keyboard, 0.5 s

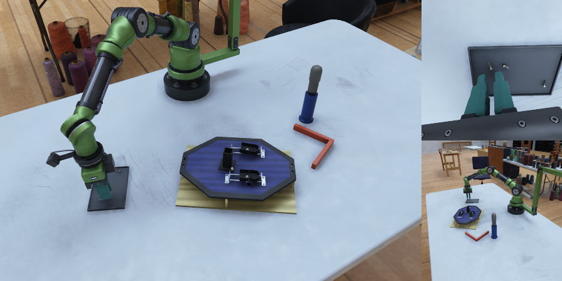R -281 733 595, 6 100 1, -24 0 97, 13. Camera 768, -1 68 73, 100 1 0

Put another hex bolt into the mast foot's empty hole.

> a3 f16 s2 e2 j3
